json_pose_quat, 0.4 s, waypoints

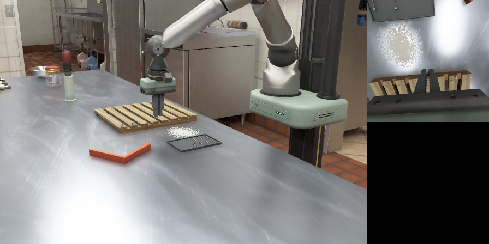R 587 -3 69, 0 -7 -100, 100 1 0, 6. Base. Camera 1164 1214 455, -46 -83 -30, -87 49 0
{"arm": {"position": [0.587, -0.003, 0.069], "rotation": [0.025, 0.704, 0.709, -0.023], "gripper": 0.006}, "base": [0.000, 0.000, 0.000]}

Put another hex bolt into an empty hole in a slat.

{"arm": {"position": [0.585, -0.038, 0.059], "rotation": [0.096, 0.695, 0.707, -0.095], "gripper": 0.000}}
